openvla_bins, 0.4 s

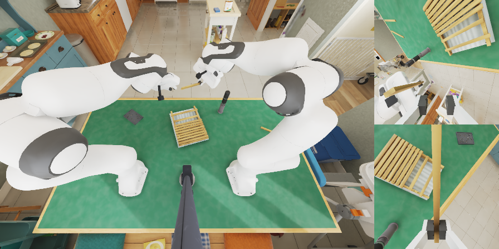R 91 -288 854, -48 55 68, -65 -75 14, 7. L -91 -220 756, 62 24 74, -77 2 64, 27. Head 0 60. Camera 1656, 0 -50 -87

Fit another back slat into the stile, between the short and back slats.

73 121 130 167 68 84 0 123 118 124 83 121 67 86 128 128
